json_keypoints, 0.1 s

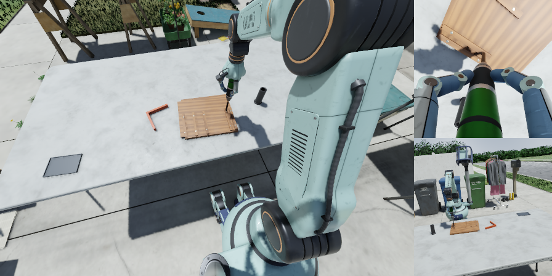R 507 -36 178, -1 1 -100, 100 -1 -1, 27, tips 0 -23 146, 19 9 146, -17 13 146. Base. Head -14 62. Camera 41 194 650, 46 -11 -88, -24 -97 0
{"arm": {"points": [508.8, -36.5, 297.7, 483.8, -35.5, 178.0, 531.1, -36.1, 177.5], "thumb": [0.0, -22.8, 146.1], "index": [18.9, 8.8, 145.9], "middle": [-16.9, 13.2, 145.9]}, "base": [0.0, 0.0, 0.000], "head": [-0.245, 1.081]}

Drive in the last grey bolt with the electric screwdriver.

{"arm": {"points": [508.8, -36.5, 296.8, 491.2, -35.6, 176.9, 523.7, -36.0, 176.6], "thumb": [0.0, 6.6, 129.4], "index": [-15.2, -9.1, 120.8], "middle": [15.9, -8.9, 118.9]}, "base": [0.0, 0.1, 0.000], "head": [-0.247, 1.079]}
